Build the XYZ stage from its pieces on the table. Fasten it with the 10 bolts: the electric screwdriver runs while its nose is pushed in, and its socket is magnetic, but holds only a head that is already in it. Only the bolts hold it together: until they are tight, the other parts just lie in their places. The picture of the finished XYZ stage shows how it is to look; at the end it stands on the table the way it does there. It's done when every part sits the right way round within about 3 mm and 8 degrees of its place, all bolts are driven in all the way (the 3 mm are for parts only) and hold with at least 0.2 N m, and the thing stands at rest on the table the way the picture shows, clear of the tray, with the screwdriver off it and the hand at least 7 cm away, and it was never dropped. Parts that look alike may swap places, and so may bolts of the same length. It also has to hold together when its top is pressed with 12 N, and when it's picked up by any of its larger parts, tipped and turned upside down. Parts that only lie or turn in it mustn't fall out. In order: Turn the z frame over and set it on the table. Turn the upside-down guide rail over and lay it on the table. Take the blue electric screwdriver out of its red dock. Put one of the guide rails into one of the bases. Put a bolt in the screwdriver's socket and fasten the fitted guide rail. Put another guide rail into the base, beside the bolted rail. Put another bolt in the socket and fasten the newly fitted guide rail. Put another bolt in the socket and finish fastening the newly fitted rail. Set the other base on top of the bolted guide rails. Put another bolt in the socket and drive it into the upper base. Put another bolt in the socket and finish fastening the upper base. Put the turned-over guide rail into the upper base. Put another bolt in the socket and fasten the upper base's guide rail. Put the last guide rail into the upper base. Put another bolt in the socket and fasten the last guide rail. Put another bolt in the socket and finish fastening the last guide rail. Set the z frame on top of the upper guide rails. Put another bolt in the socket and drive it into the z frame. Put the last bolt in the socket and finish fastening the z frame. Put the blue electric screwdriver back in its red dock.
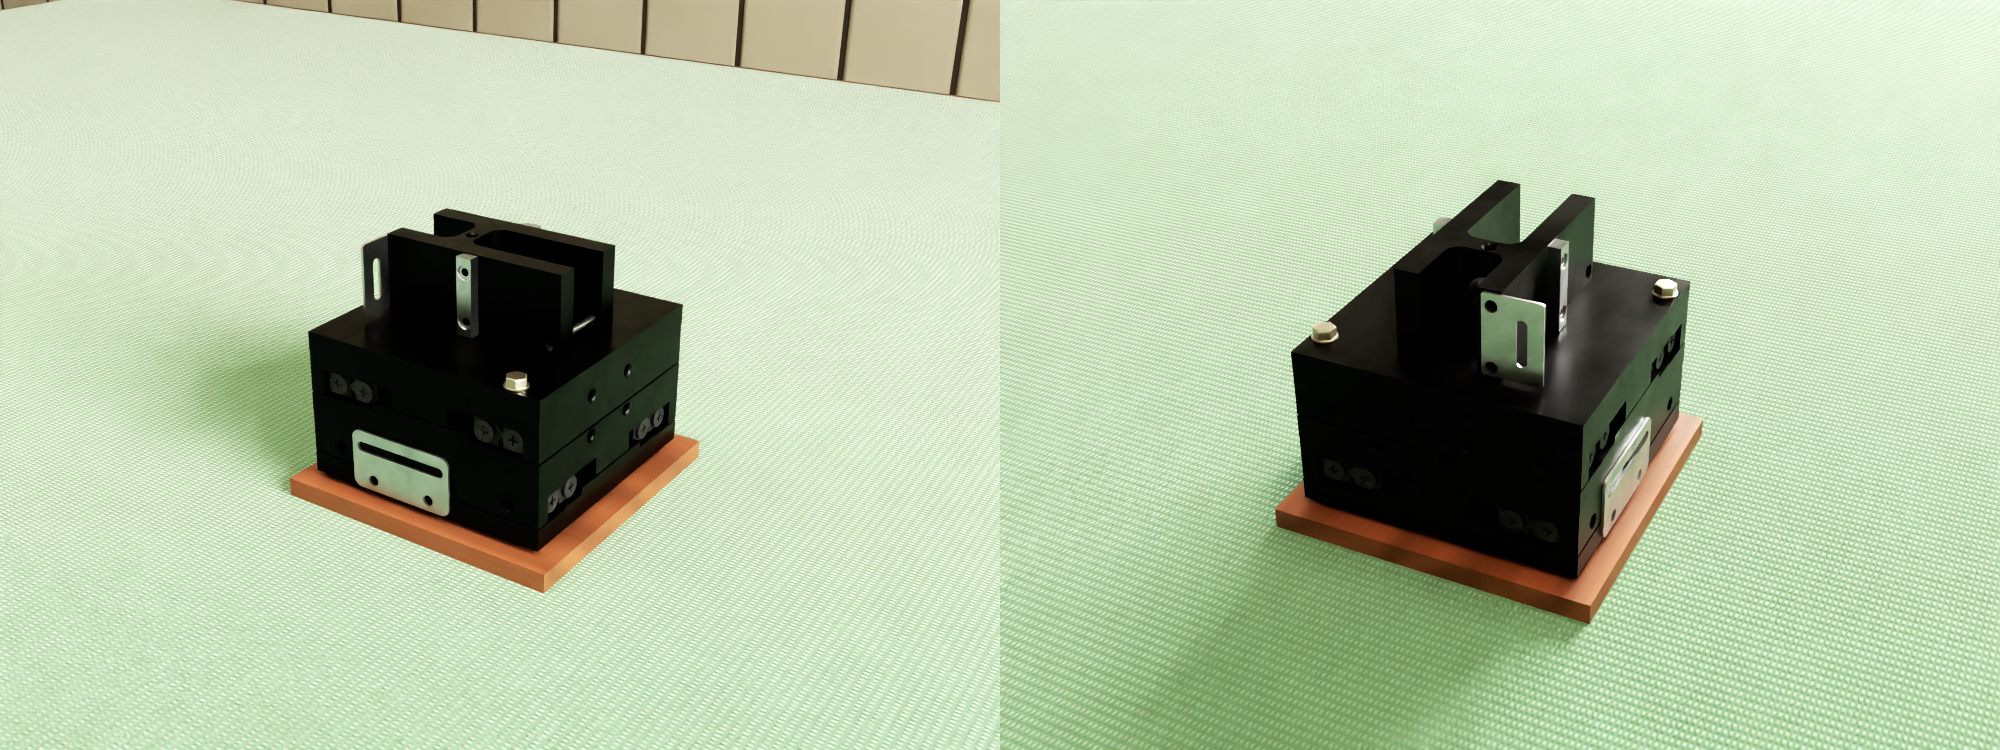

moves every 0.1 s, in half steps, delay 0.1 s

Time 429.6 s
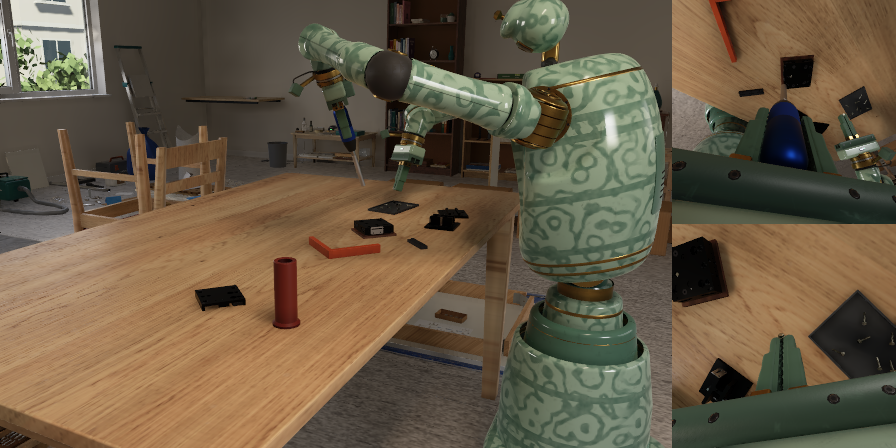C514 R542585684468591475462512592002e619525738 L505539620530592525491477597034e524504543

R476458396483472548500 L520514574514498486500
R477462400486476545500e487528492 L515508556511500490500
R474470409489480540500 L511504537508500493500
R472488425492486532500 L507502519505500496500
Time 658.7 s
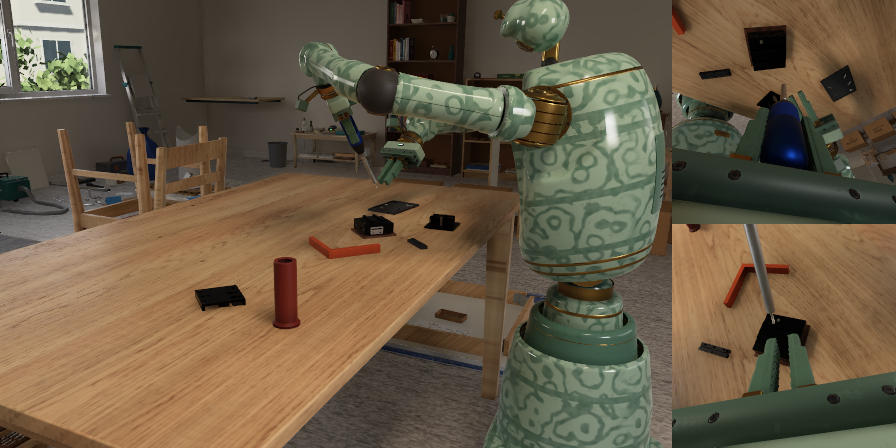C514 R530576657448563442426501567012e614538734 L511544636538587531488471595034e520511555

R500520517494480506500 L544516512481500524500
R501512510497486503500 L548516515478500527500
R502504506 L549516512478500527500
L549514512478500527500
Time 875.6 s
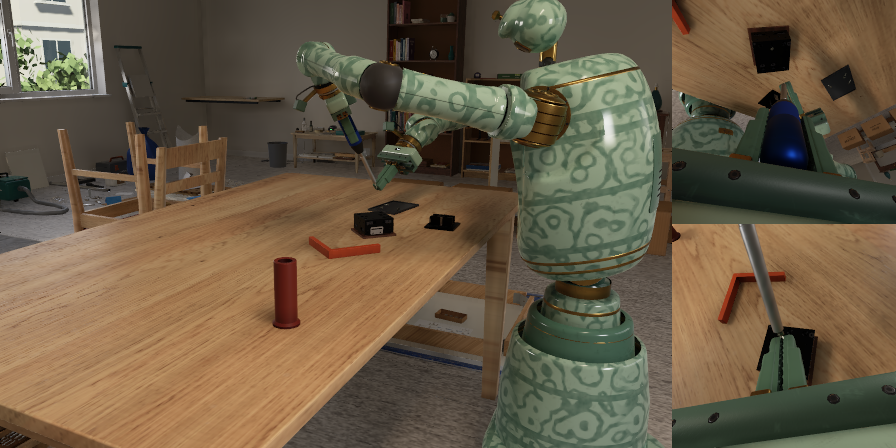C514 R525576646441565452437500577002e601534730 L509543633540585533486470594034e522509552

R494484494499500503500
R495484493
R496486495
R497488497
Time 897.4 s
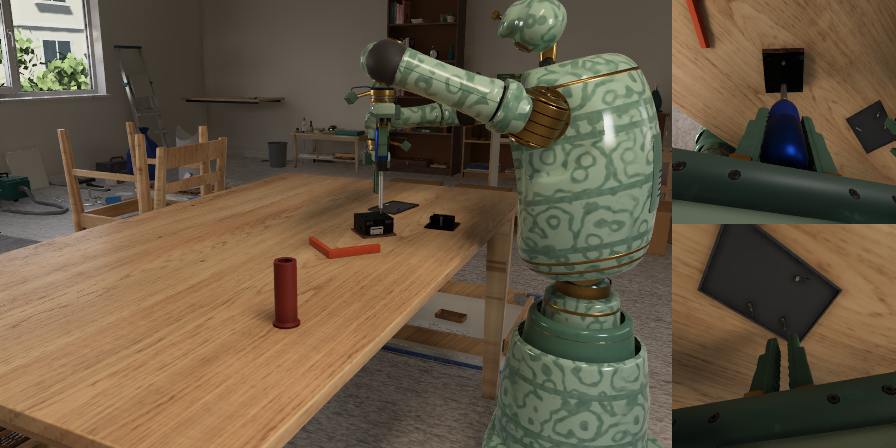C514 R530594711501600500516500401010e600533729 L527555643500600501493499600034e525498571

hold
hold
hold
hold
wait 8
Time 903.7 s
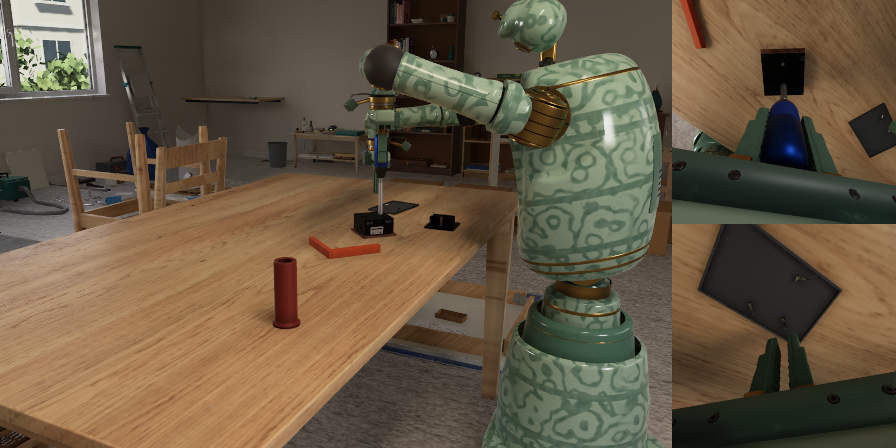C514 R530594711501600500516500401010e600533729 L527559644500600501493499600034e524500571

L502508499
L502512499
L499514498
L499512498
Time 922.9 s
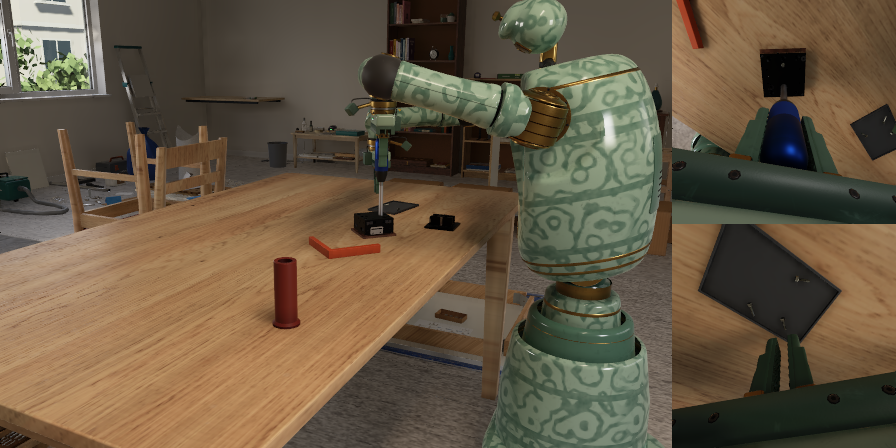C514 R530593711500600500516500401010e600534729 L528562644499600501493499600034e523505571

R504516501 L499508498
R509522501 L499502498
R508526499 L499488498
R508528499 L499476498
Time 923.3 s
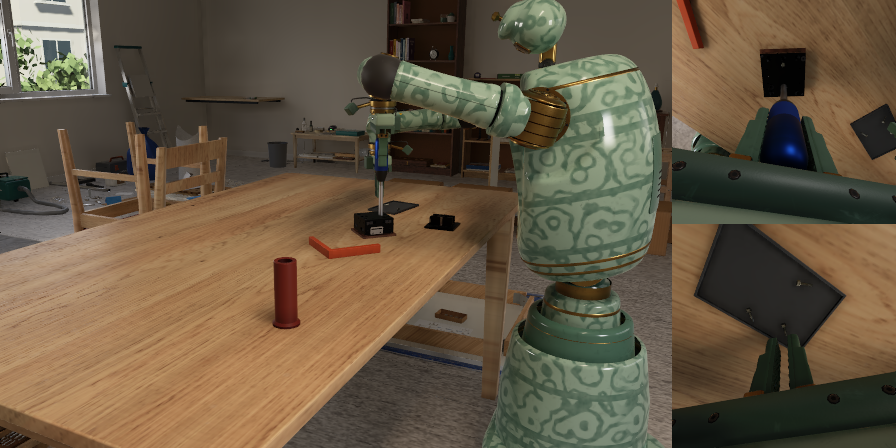C514 R532597711501600500516500401010e601535730 L527561644500600501493499600034e523505571

R506530500 L499466498
R506528500 L498456501502500499500
R504524499 L492456496506500494500
R502518499 L484460491509500488500
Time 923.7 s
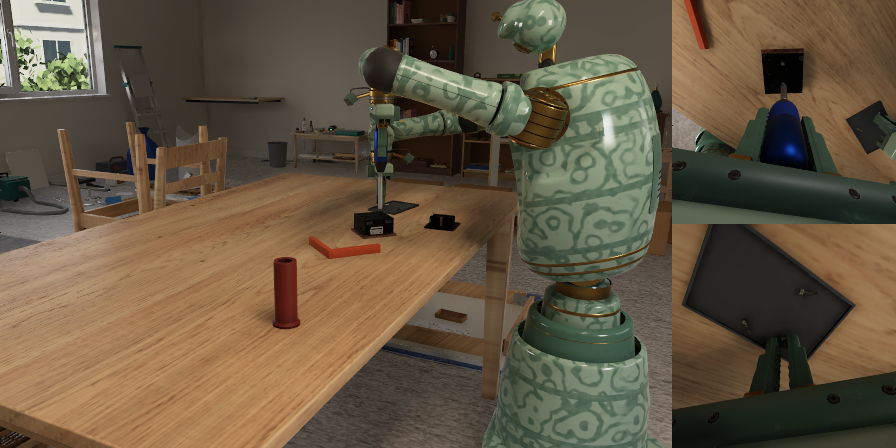C514 R533603711501600500516500401010e602539730 L527554644500600502493498600034e524501571

R500510500 L475470483515500482500
R500506500 L469478479518500479500
L462482477521500476500
R502500499500500500497 L459482479520500474500
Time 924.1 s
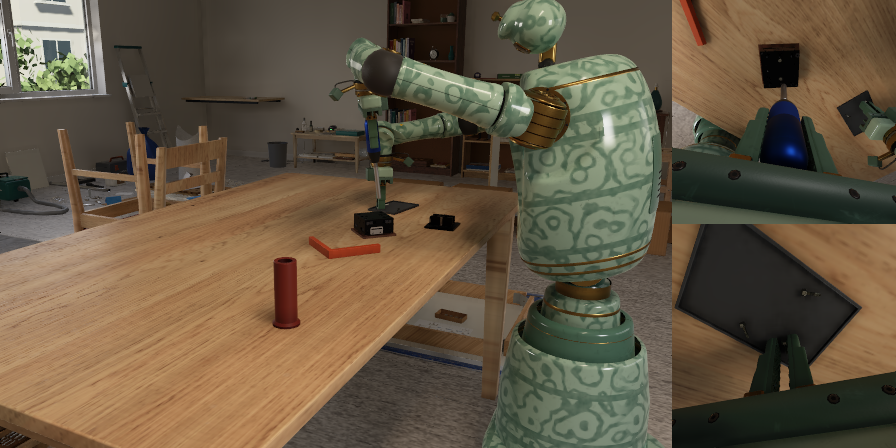C514 R533605712501600500516500401010e602540730 L521548640514598512492489599034e523503563

L459482479522500473500
R502500499500500500497 L462482477523500475500
R503500497 L467482480520500478500
R505498496 L473486482515500482500
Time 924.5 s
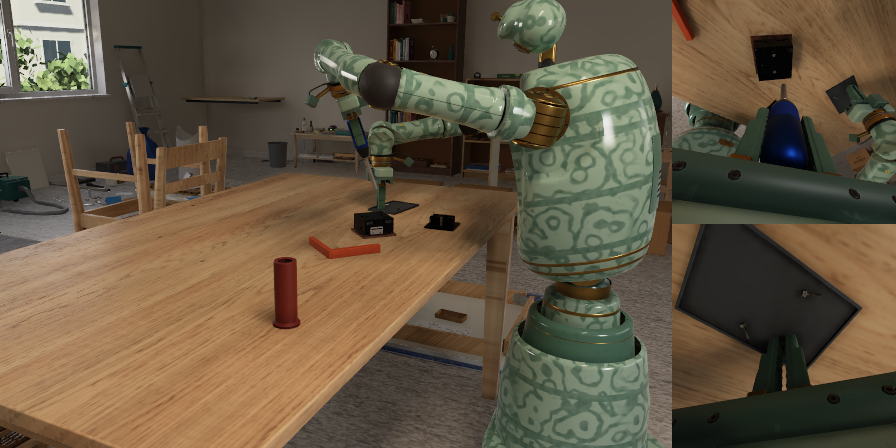C514 R533605712501600500516500401006e602540730 L513545636532591528489475596034e521508555

R507498495 L481488488510500486500
R509500495 L490492491506500492500
R509500495 L499494496503500497500
R507498495500500500504
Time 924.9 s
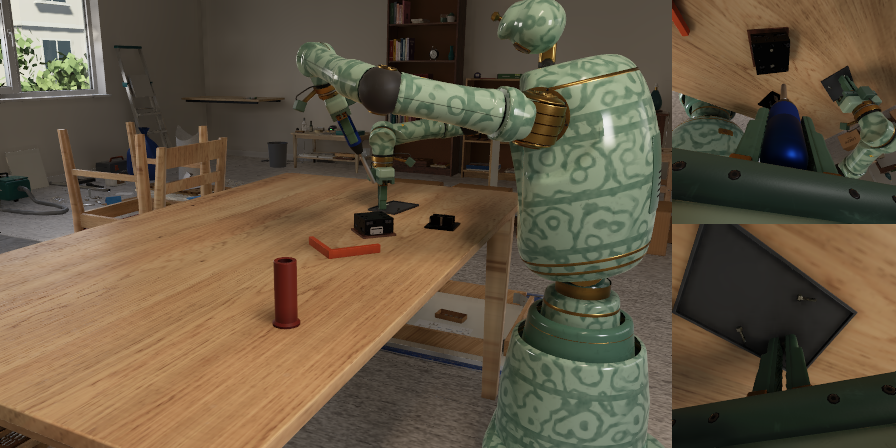C514 R534605711501600500516500401006e603541730 L509543633539586533487470594034e521511553

L502498499
hold
R498500501
R496498499
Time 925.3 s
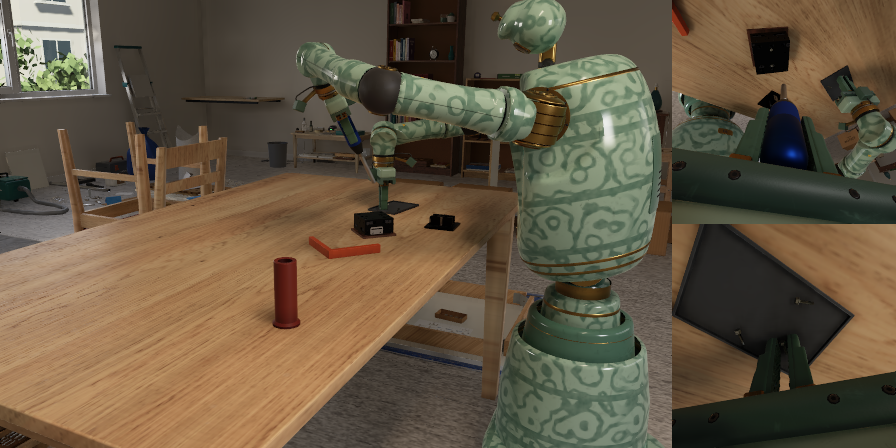C514 R534605710501600500516500401010e603541730 L509543633539586533487469594034e521511553

R491498499
R489500498
R492500496
R497500499
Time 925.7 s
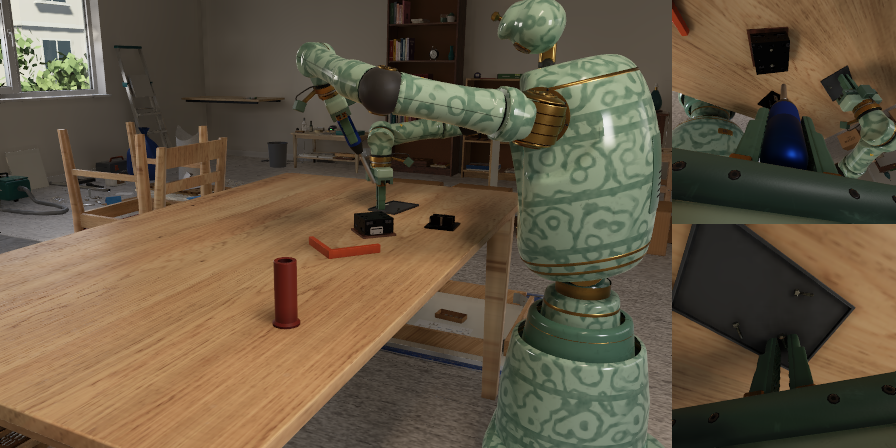C514 R532605710501600500516500401010e602541729 L509543633539586533487469594034e521511553

hold
hold
R502500499500500500497
hold
hold
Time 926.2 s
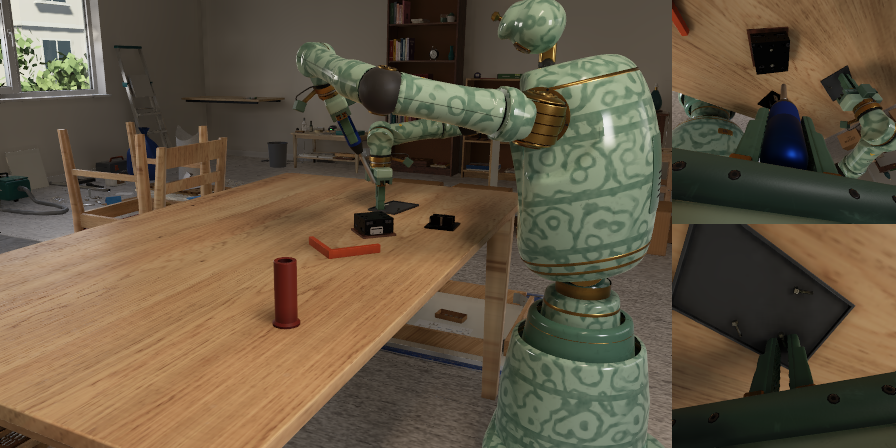C514 R532605710501600500516500401004e601541729 L509543633539586533487469594034e521511553

R500500500500500500497
hold
hold
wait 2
R502500499501500502505
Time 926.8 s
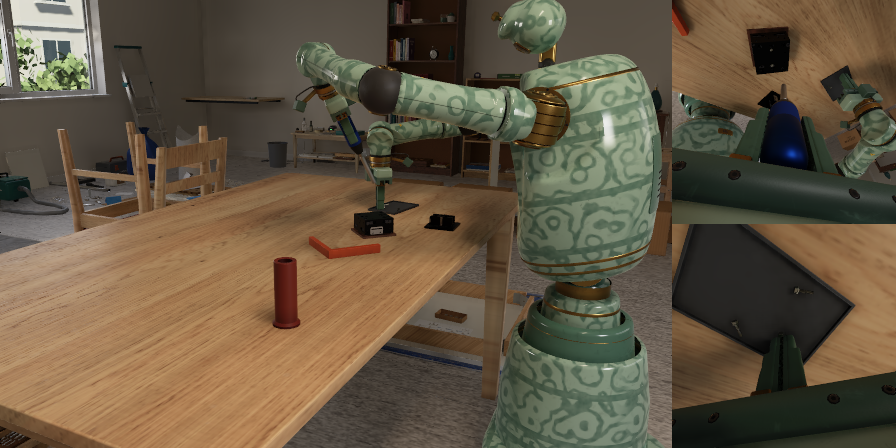C514 R532605710501600500516500401002e601541729 L509543633539586533487469594034e521511553

hold
R502500499500500500500
hold
hold
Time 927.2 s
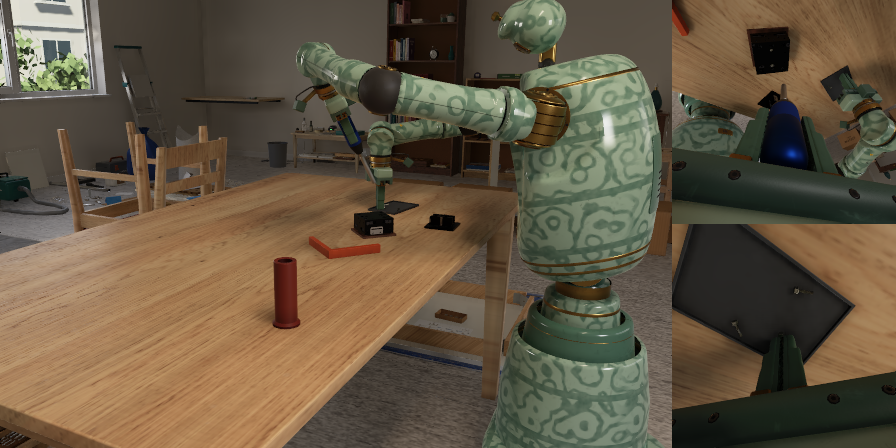C514 R532605710500600500516500401002e601541729 L509543633539586533487469594034e521511553

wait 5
R500498500
R500492500
R499480498
R501468497498496501500
R501458491497486503500
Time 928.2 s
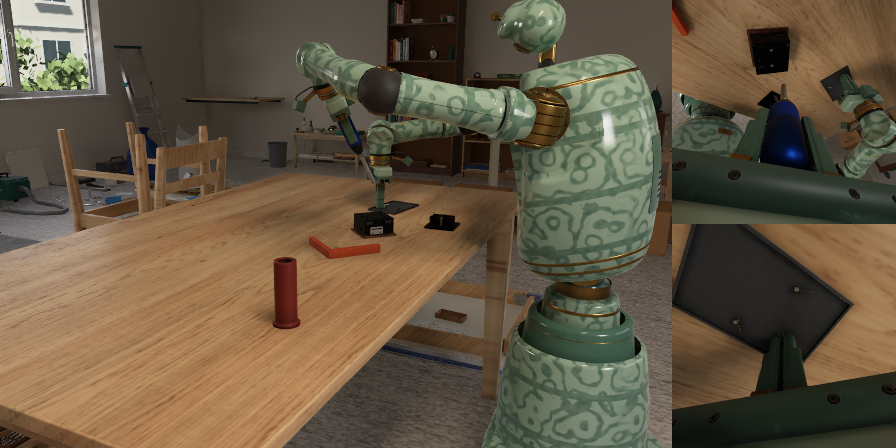C514 R532604710501600500516500401002e601540729 L509543633539586533487469594034e521511553

R501454485496472506500
R503460471495452510500
R502466463495434515500
R502476457494420519500
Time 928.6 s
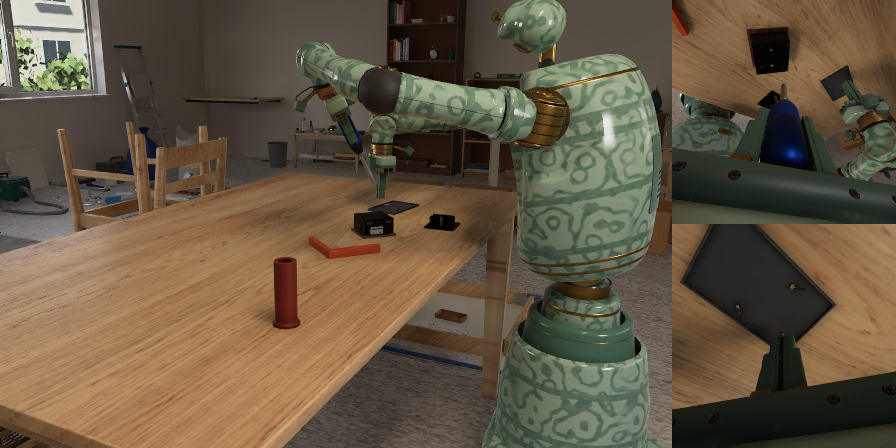C514 R532596707497600497536498407002e603536731 L509543633539586533487469594034e521511553

R501482455495414521500
R502484453496412525500
R504482450499412528500
R504480450502412531500
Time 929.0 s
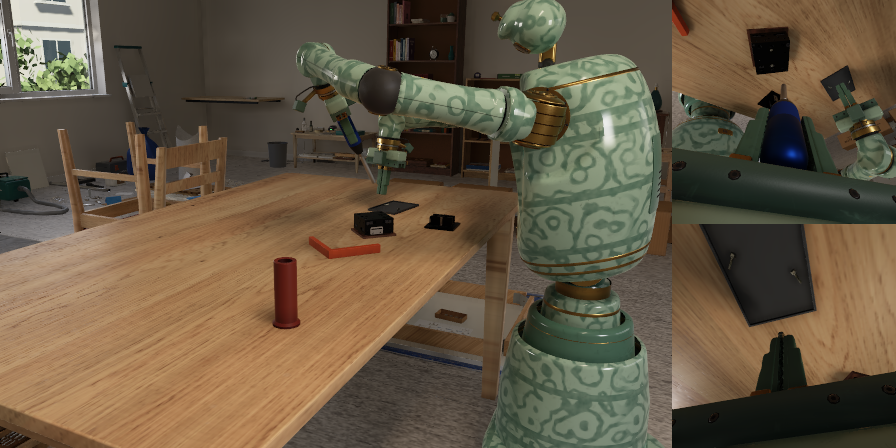C514 R532591698486598488582505444002e606535734 L509543633540586533487469594034e521511553

R505480454505412532500
R505480454508414535500
R505480454511414537500e518494509
R504480452514416540500
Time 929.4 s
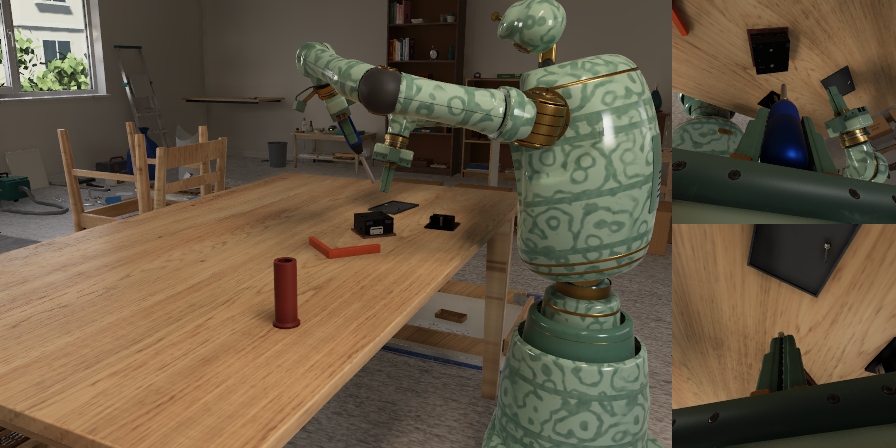C514 R533588688474594478596528504002e610535736 L509543633539586533487469594034e521511553

R504478452516418541500
R504482452519420542500
R500480453520422544500
R502480451523422547500
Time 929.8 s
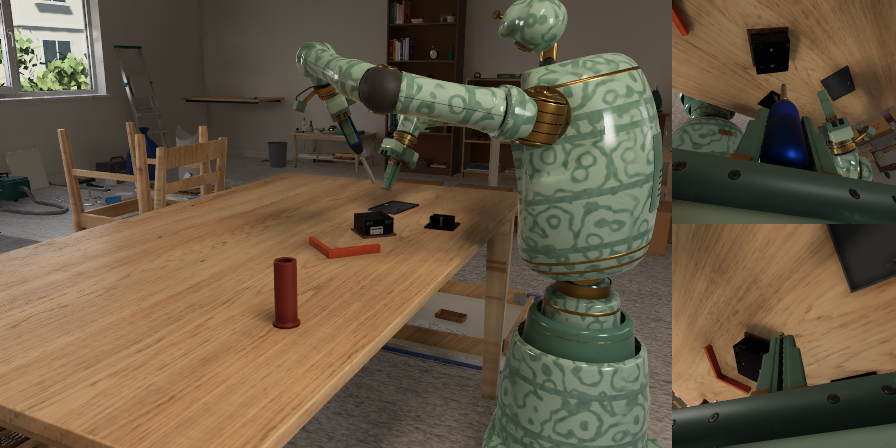C514 R534584678463588470565548559002e612534737 L509543633539586533487469594034e521510553

R506480451525424548500
R506478451529426551500e504492505
R504476452529428553500
R502476453532432554500
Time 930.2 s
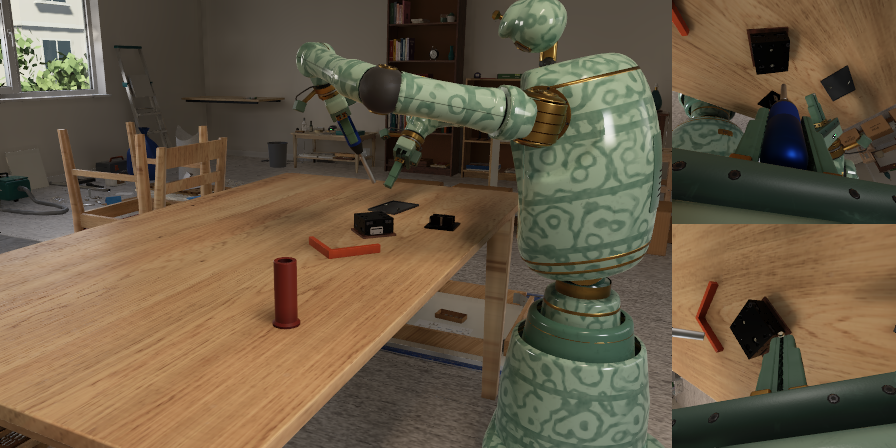C514 R534580668453579461505546589002e613534738 L509543633539586533487469594034e521510553

R502478453532436554500
R500486453530444549500
R495496455525454542500
R486508460519470529500e476502485
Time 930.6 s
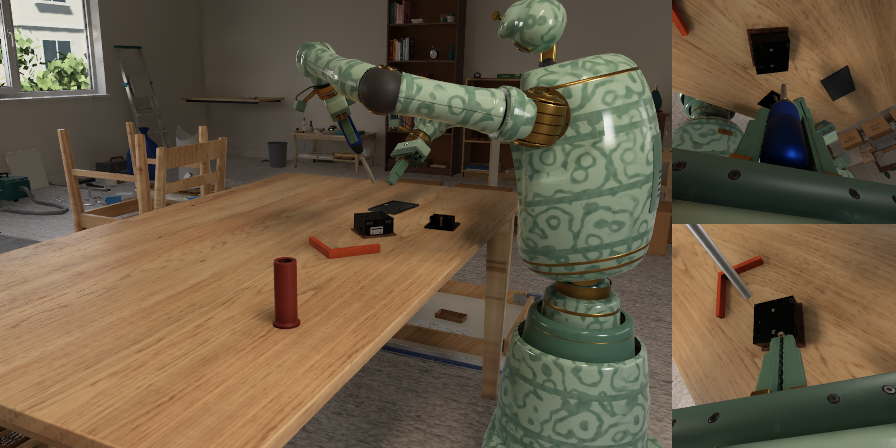C514 R534576658444569454451517586002e612533738 L509543633539586533487469594034e521511553

R477518466512482517500
R474522475505492509500
R478526480
R485520486
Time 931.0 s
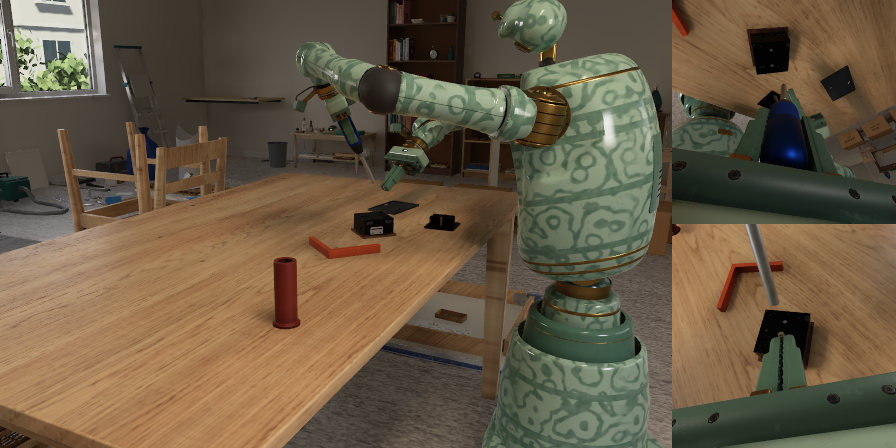C514 R530579651441565451436500577002e606535734 L509543633539586533487469594034e521510553

R490512491
R496504495
hold
hold
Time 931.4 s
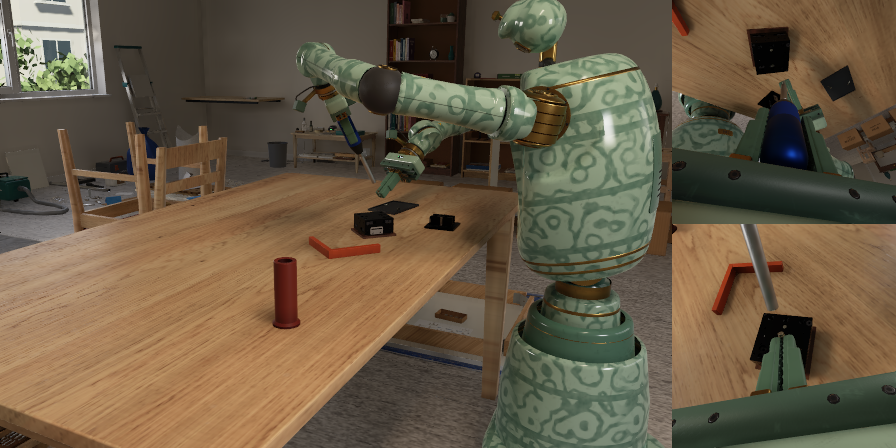C514 R527582648441564451436500577002e604537732 L509543633539586533487469594034e521511553

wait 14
R499496498
R497492497
R494488496
R494484496
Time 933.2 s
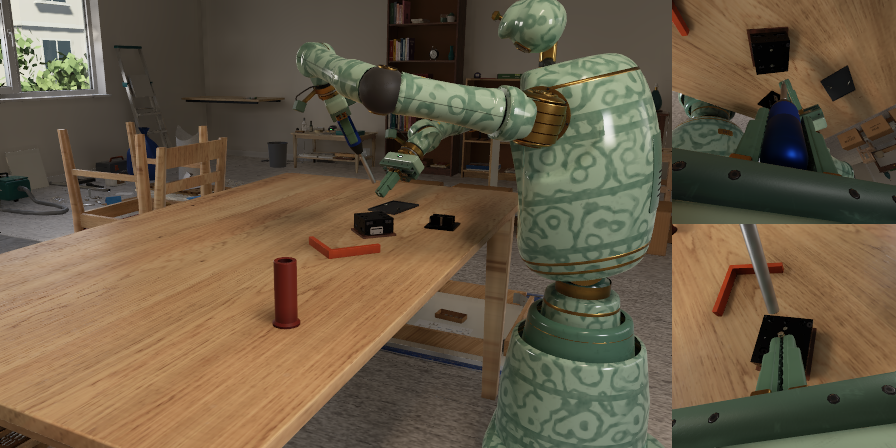C514 R527582648441565451437500577002e604537731 L509543633539586533487469594034e521511553

R494480494
R493478492
R493478492
R494480494
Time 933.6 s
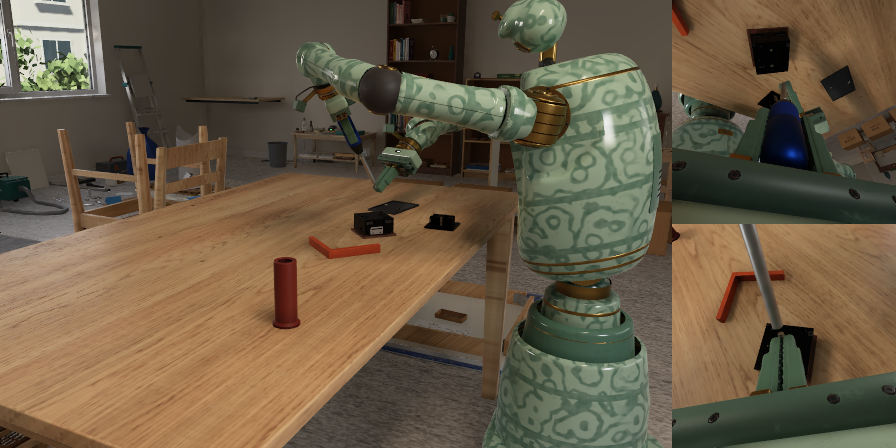C514 R525578647441564451437500577002e602535730 L509543633539586533487469594034e521511553

R494482496
R494484496
R496484495
R496486495
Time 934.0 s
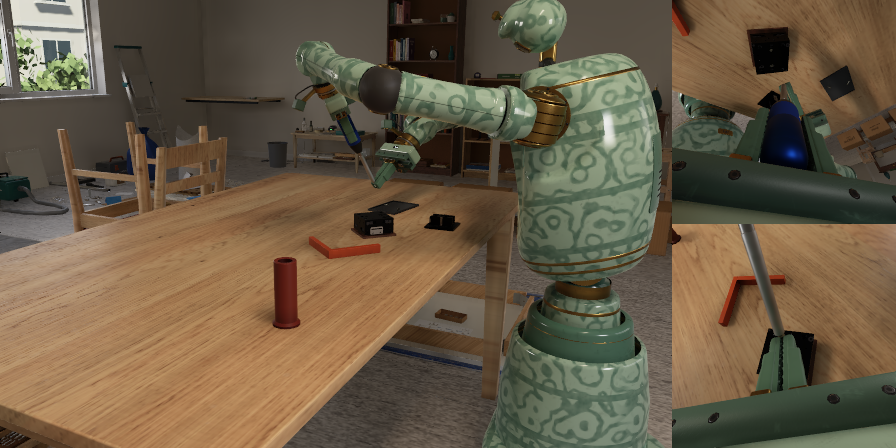C514 R524575646442565452437501577002e600533729 L508543633539586534486469594034e521510553

hold
hold
hold
R502496499
R503500501
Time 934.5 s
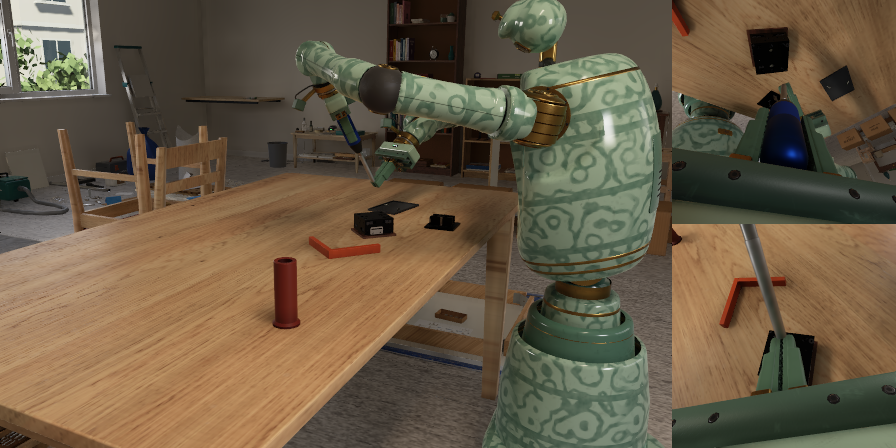C514 R524575646442565452437500577001e600533729 L508543633539586534486469594034e521510553

R505502502
R505502502
R503502501
L502498499500500500500
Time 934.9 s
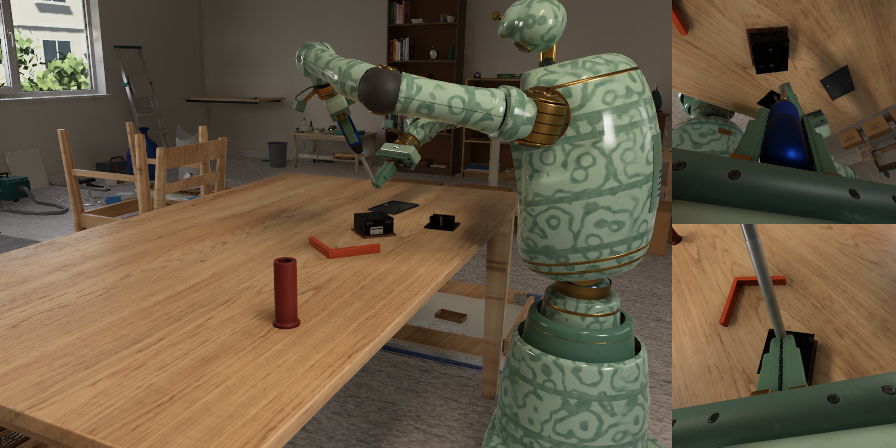C514 R524575646441565451437500577001e601533730 L509543633540585534486469594034e521511553

hold
hold
hold
hold
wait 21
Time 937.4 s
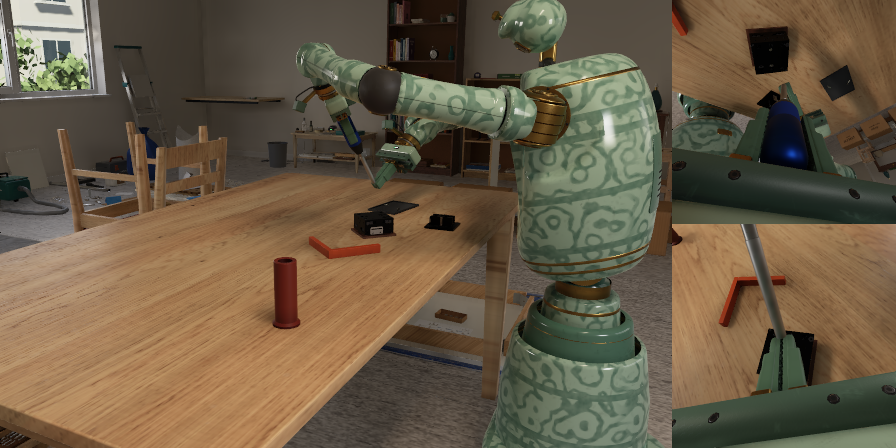C514 R524576646441564451437500577001e601534730 L509543633539585534486469594034e521511553

hold
hold
R502500499500500500514
R502500499500500500510
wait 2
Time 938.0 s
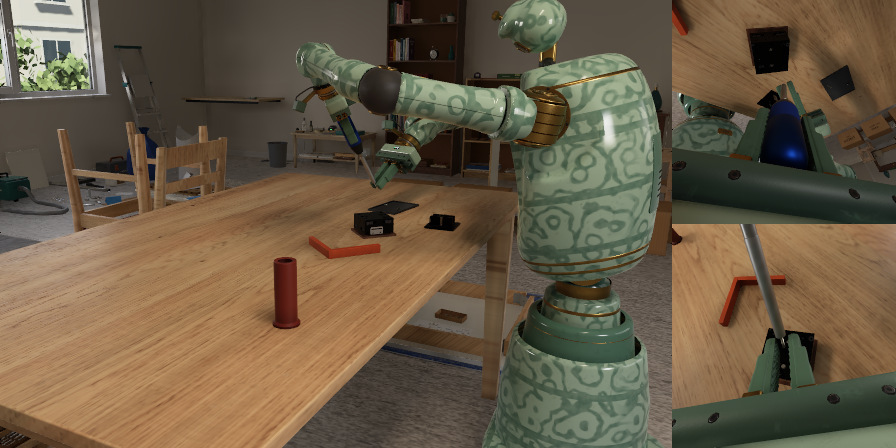C514 R524576646441564451437500577011e601534730 L509543633540585534486469594034e521511553

R502496499
R505494502
R511490507
R515484514502500499500
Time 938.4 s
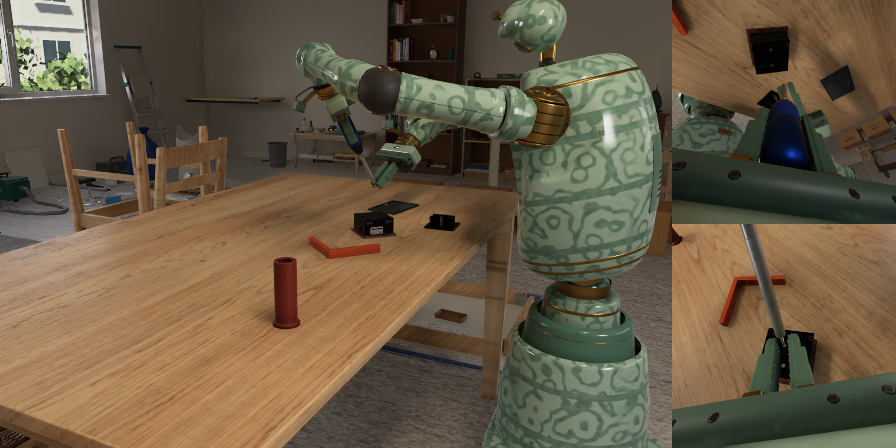C514 R525575647441564451437500577011e601534730 L509543633540585534486469594034e521511553

R523478522504500494500
R529476534511500488500e516448516
R532480550521500476500 L504496499498500501500
R533486571532500463500 L508498499497500503500
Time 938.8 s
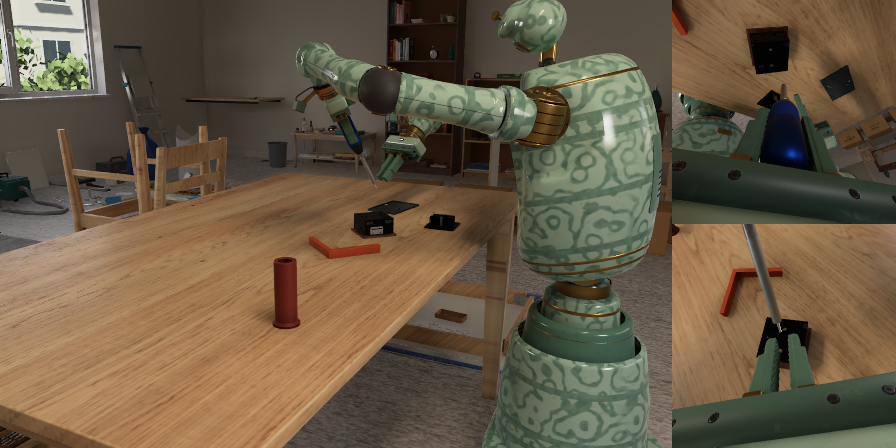C514 R529571652445570455437500577011e604528733 L509543633540585534486469594034e521511553

R536488585540500452500 L516500503493500509500
R540490596546500444500 L525504506488500515500
R541488594545500442500 L537506508484500521500
R538488584539500448500 L543508508480500526500
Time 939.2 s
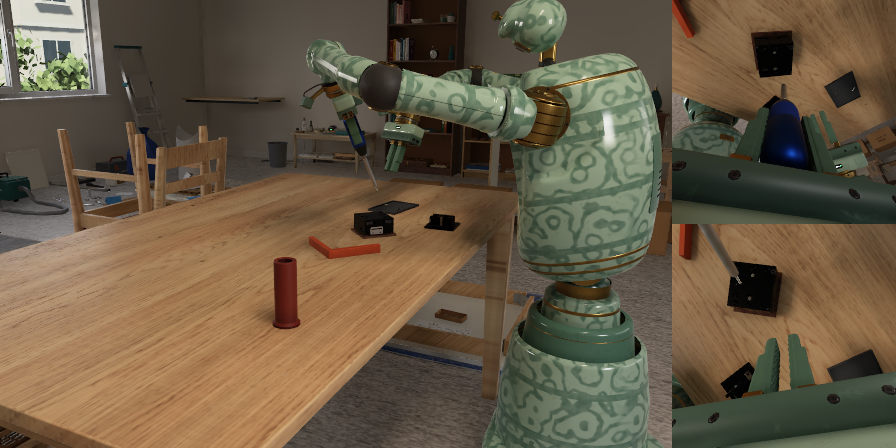C514 R537569671473594479437500577011e605511732 L513544634533590528488475596034e521509553

R530488566532500459500 L548508509478500527500
R522492545524500472500 L550508510478500527500
R513494525516500484500 L550508510480500526500
R506496511 L546508509479500524500
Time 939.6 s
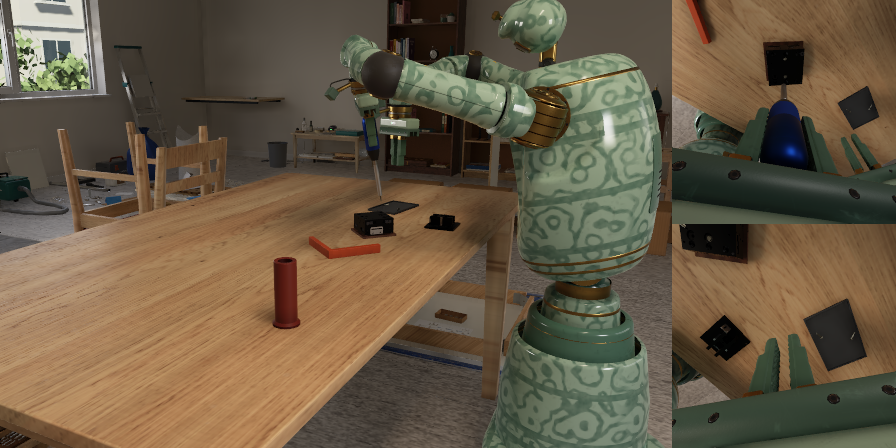C514 R542567683498600498437500577011e601500726 L522547636513598513492488599034e523503557

L539512508481500519500
L529518505488500515500
L518520502494500508500
L509520501497500503500
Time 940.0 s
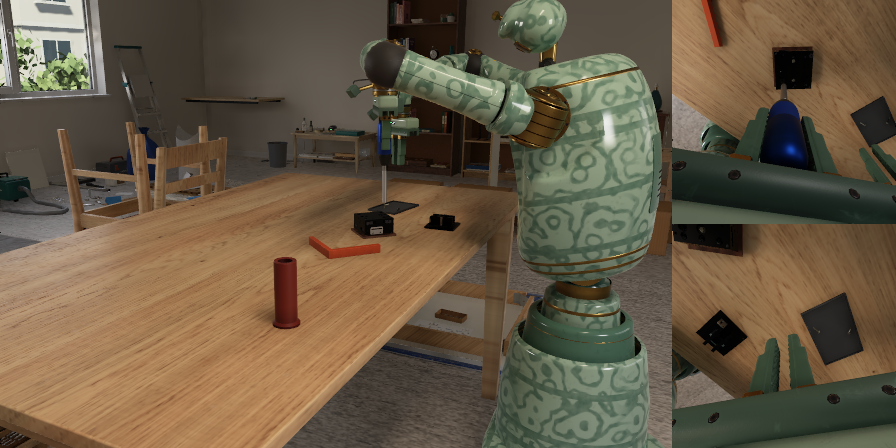C514 R542567684500600500437500577011e601499724 L529551638500600502493498600034e524499565

L504518501
L502512499
L499506498
hold
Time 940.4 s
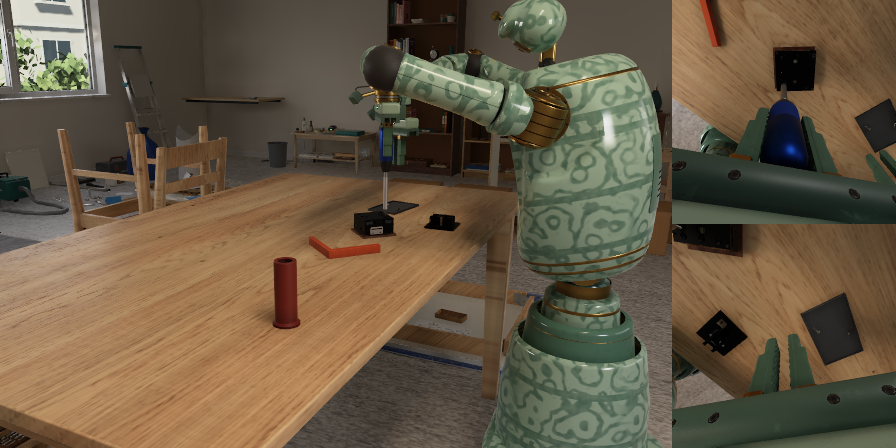C514 R542567684500600500437500577011e601499724 L530554638499600501493499600034e524500566

hold
L502496499
hold
hold
hold
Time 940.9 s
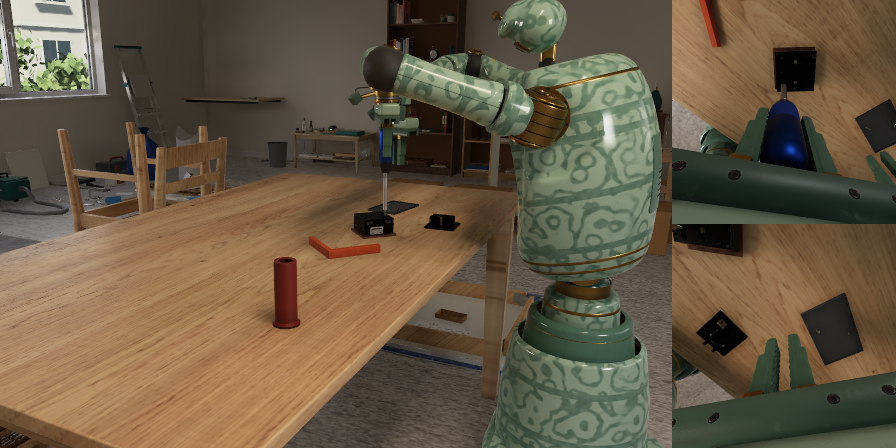C514 R542567683500600500437500577011e601499724 L530555638499600501493499600034e523501566

hold
hold
hold
hold
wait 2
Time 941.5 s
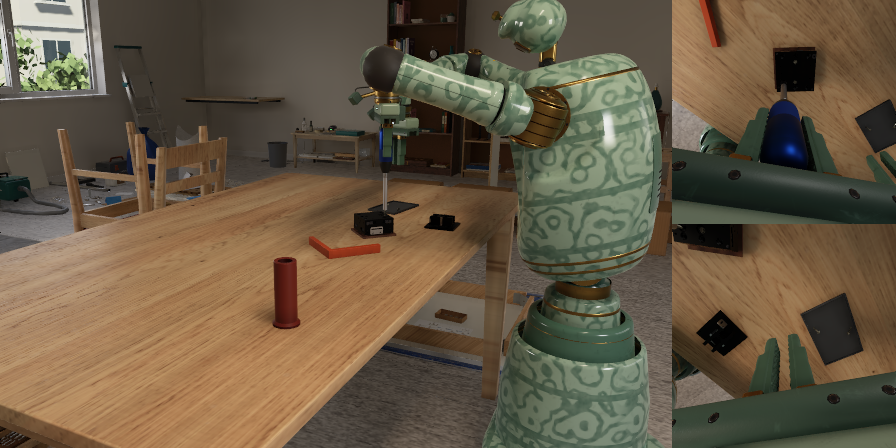C514 R542567683500600500437500577011e601499724 L530555638499600501493499600034e523501566

hold
hold
hold
hold
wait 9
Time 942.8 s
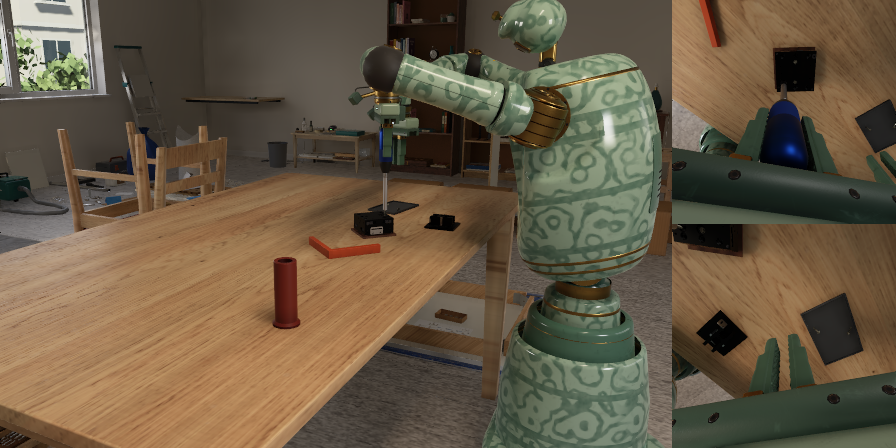C514 R542567683500600500437500577011e601499724 L530555638499600501493499600034e523501566

hold
hold
hold
hold
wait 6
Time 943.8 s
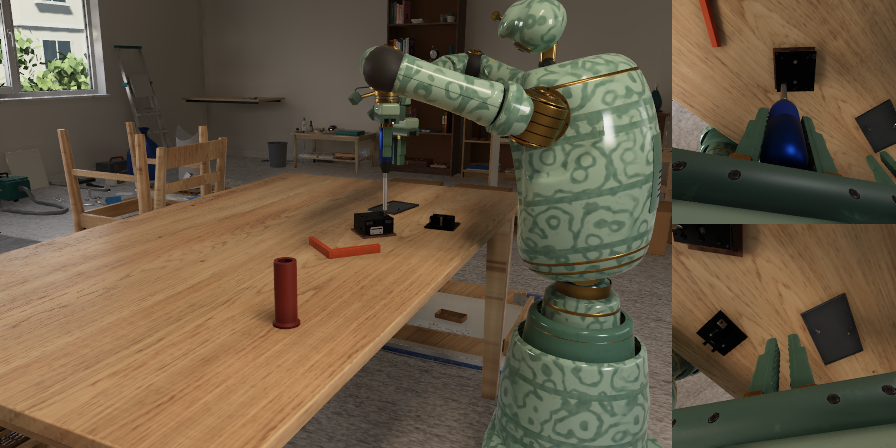C514 R542567683500600500437500577011e601499724 L530555638499600501493499600034e523501566

hold
hold
hold
hold
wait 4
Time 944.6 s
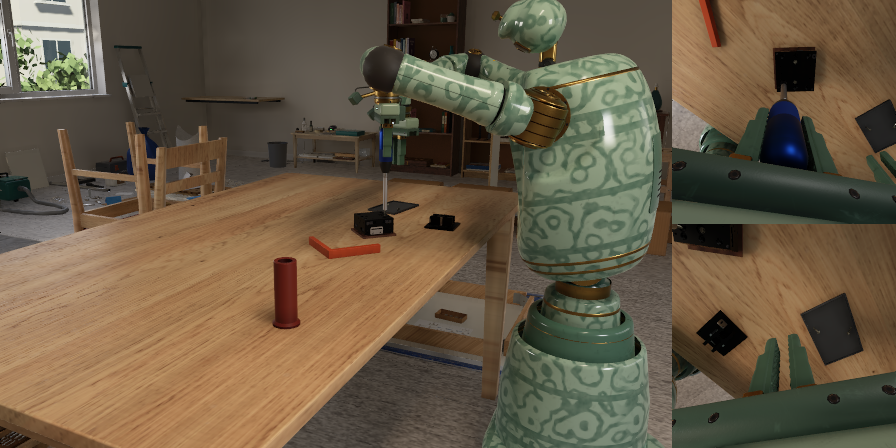C514 R542567683500600500437500577011e601499724 L530555638499600501493499600034e523501566

L501496497
L499498496
hold
L499502498
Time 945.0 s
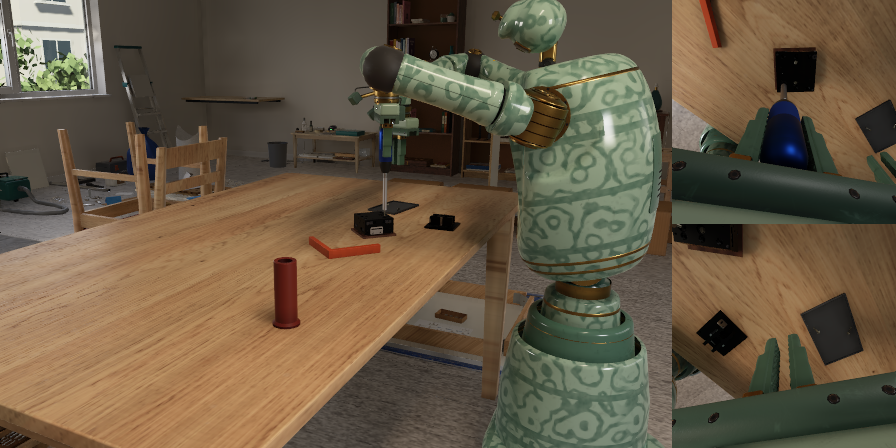C514 R542567683500600500437500577011e601499724 L529555638499600501493499600034e523501565

L502502499
L502504499
L502502499
L502504499
